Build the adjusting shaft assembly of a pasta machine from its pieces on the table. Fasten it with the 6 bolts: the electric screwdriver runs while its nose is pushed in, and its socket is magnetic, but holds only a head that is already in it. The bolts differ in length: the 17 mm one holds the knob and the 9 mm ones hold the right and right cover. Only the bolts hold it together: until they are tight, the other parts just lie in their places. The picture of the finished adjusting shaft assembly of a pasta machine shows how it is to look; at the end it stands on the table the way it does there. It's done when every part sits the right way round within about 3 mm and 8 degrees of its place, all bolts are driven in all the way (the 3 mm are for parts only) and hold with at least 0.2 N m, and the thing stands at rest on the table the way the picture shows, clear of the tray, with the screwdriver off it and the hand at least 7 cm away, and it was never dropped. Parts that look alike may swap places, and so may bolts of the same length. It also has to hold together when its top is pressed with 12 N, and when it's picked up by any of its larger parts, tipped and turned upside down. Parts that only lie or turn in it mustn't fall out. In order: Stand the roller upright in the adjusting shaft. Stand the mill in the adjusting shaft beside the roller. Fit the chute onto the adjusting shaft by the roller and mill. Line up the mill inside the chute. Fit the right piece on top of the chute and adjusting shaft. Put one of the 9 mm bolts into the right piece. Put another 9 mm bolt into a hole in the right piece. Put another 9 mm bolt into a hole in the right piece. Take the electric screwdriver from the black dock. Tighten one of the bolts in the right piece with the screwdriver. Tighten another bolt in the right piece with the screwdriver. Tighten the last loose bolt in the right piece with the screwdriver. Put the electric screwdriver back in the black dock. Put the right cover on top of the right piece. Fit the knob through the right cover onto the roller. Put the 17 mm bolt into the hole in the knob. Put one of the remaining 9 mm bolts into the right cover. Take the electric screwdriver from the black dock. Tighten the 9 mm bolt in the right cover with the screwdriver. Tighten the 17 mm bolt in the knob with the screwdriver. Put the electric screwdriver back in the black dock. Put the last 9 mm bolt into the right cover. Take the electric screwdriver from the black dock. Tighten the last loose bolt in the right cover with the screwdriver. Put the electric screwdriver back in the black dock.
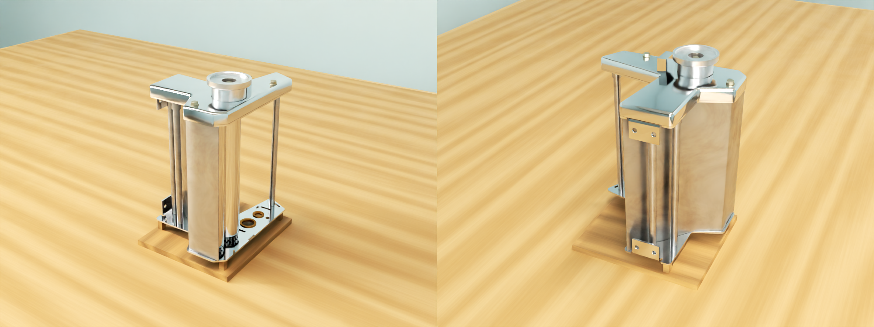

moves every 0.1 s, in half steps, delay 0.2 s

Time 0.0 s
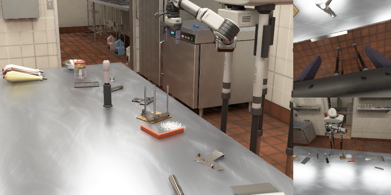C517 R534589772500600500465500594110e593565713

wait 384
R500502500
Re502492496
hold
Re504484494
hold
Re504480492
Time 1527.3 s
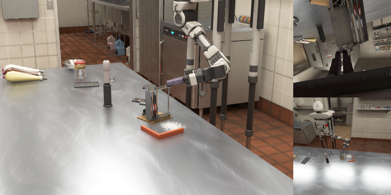C517 R522621686403524506494500400006e596616771

R500502500
R500502502
hold
R498502502
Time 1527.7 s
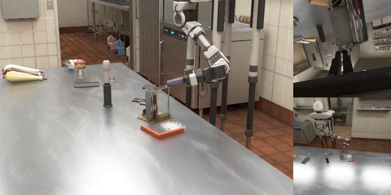C517 R522621686403524506494500400006e596616771

hold
R498502500
hold
R498502498
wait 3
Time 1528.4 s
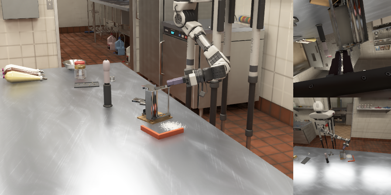C517 R522621686403524506494500400006e596616771

hold
hold
Re472522503
hold
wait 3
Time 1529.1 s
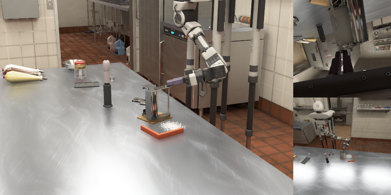C517 R522621686403524506494500400006e592618772

hold
hold
hold
hold
R500502500
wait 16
R500500498
R502502500
hold
hold
R500502502
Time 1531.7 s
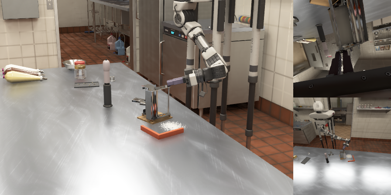C517 R522621686403524506494500400006e592618772

R498502502
hold
R496502498
hold
R498502496
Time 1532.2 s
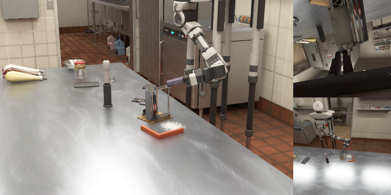C517 R522621687403524506494500400006e593619772

R500502496
R502502496
R502502498
R502502500
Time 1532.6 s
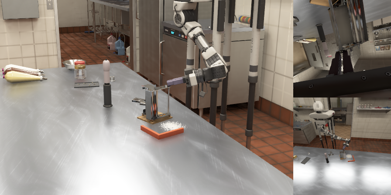C517 R522621686403524506493500400006e592618771

R502500504500500500500
R500502504
R498502504
R496502502
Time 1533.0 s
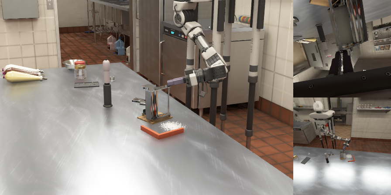C517 R523621686403524506494500400006e592618772

R494502500
R496502498
R496502496
R500502496
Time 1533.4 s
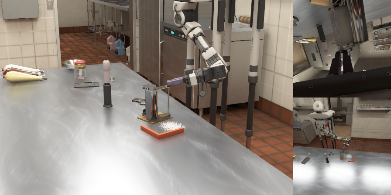C517 R522621687403524506494500400006e592619772

hold
R500502498
R500502500
hold
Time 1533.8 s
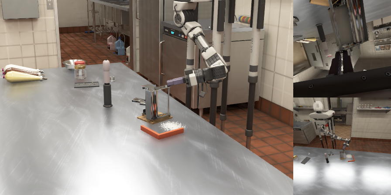C517 R522621686403524507493500400006e592618771

hold
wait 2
Re478516501
hold
hold
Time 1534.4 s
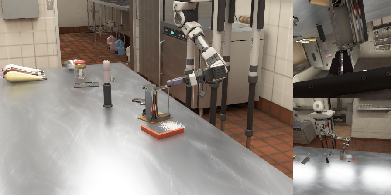C517 R522621686403524506494500400006e592618771

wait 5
R500502500500500500514
R500502500500500500504
hold
hold
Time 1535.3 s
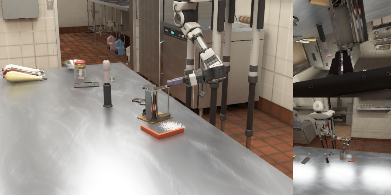C517 R522621686403523506494500400006e589620772

hold
hold
hold
hold
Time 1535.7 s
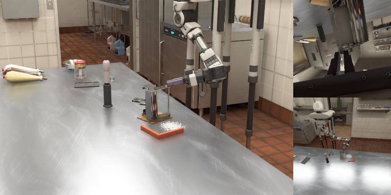C517 R522622686403523506493500400010e589621772

hold
hold
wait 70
R502492500
R508476502
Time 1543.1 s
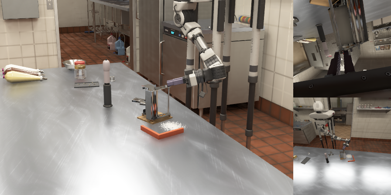C517 R522622686403524506494500400010e590620772

R504462512498502498500
R483458533494508494500
R458466555492512492500
R444480572490514492500
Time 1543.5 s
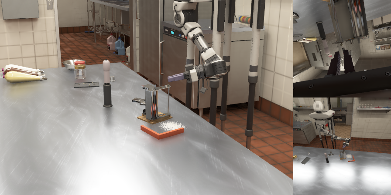C517 R523616688403525507492499400010e591620772

R439492578488514490504
R435502582486516488500
R433506584486518488500
R433506582486520488500
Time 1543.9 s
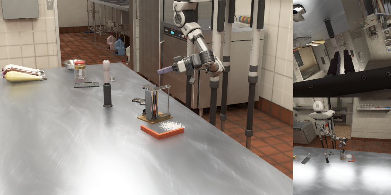C517 R510612704407533514482491402010e591624776

R433506582484520487500
R433506584484522487500
R433506584484522487500
R435504582481522485500
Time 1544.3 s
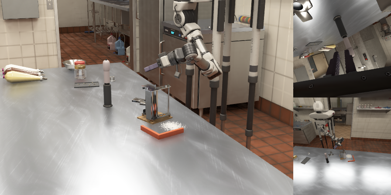C517 R496613722413544522467482407014e588628778

R437502580481524485504
R439504582481524485500
R439508582479524483503
R439508580479524483500
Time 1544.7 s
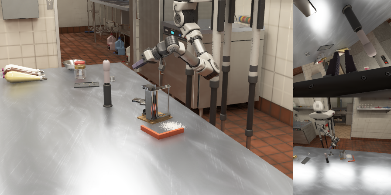C517 R482614739423557530450475417014e584628776

R439506580479524485500
R437502582479526485500
R435500582479526483500
R435502578479524483500
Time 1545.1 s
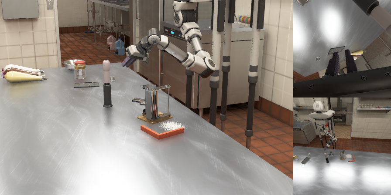C517 R468616757437570532433471432017e578623768

R434504576479524483503
R435506578479524483500
R437504580481524485504
R439504580481524485500
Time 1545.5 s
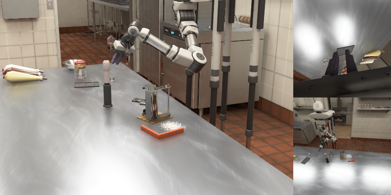C517 R454617774454583531417472451017e563612757

R439502578479524485504
R439502578479524485500
R438502576481522485500
R436502576484522487500e383456524
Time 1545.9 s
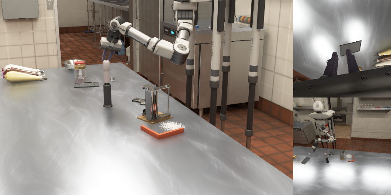C517 R440617791470592525407477471022e541600751

R436508574484522487500
R440524572484520487505
R446544564484518489503
R454564554484518491500
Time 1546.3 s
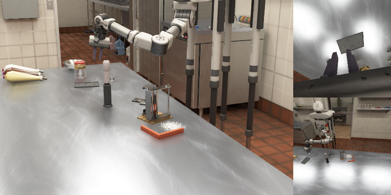C517 R427619808484597517402485490027e515590756

R465582541486516490500
R475594529488516490500e459524543
R483596523490514490500
R485590519490512492500
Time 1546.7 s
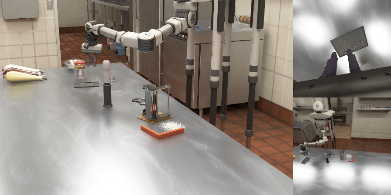C517 R417634818494600507400494504025e498587766

R486576514492508494500
R492558510496506498500
R496538504498502500500
R498518500
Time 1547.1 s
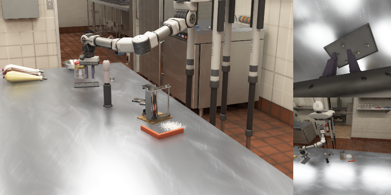C517 R414652822500600500401500512025e492592774

hold
hold
hold
hold
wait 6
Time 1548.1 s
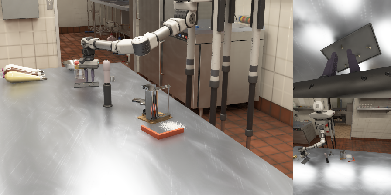C517 R414655822500600500401500512025e491594776

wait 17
R500502502500500500493
R500510502
R498518500500502500486
R498520500
R498518500
R498512500
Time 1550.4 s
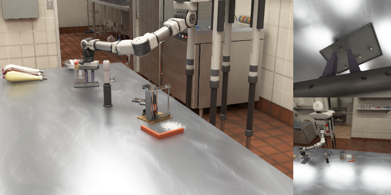C517 R414658822500600500401500513023e491595776

hold
hold
hold
hold
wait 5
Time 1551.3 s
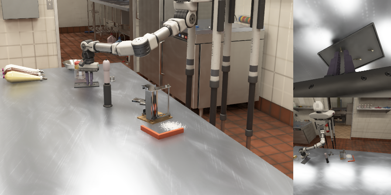C517 R413660822500600500401500513011e491596777

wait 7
R500502500
R500506500
R500508500
R500506502
R500506502
R500506500
